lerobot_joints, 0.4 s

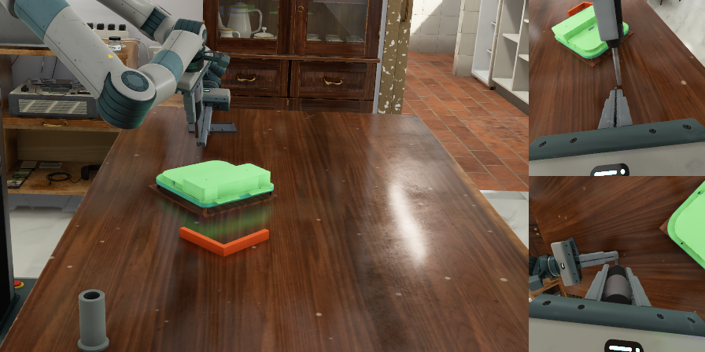R joints 47 35 -63 122 -115 78 96, 480 -22 140, 4 50 -86, -36 -80 -48, 35. L joints 48 42 -79 102 -86 45 -55, 498 43 41, -8 -73 -68, -99 11 0, 2. Torso joints 766. Base. Camera 543 -1973 654, 6 94 -33, 100 -5 4
{"right_j1.pos": 47.3, "right_j2.pos": 34.6, "right_j3.pos": -62.6, "right_j4.pos": 122.4, "right_j5.pos": -114.6, "right_j6.pos": 77.5, "right_j7.pos": 96.5, "right_grip.pos": 27, "left_j1.pos": 48.0, "left_j2.pos": 41.9, "left_j3.pos": -78.7, "left_j4.pos": 101.8, "left_j5.pos": -86.1, "left_j6.pos": 45.0, "left_j7.pos": -55.2, "left_grip.pos": 1, "t1.pos": 766.0, "forward.pos": 0.0, "left.pos": 0.0, "turn_left.pos": 0.0}

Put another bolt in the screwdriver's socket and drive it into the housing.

{"right_j1.pos": 47.3, "right_j2.pos": 34.6, "right_j3.pos": -62.6, "right_j4.pos": 122.5, "right_j5.pos": -114.5, "right_j6.pos": 77.6, "right_j7.pos": 96.5, "right_grip.pos": 20, "left_j1.pos": 47.8, "left_j2.pos": 41.9, "left_j3.pos": -78.7, "left_j4.pos": 101.9, "left_j5.pos": -86.0, "left_j6.pos": 45.0, "left_j7.pos": -55.7, "left_grip.pos": 0, "t1.pos": 766.1, "forward.pos": 0.1, "left.pos": 0.0, "turn_left.pos": 0.0}
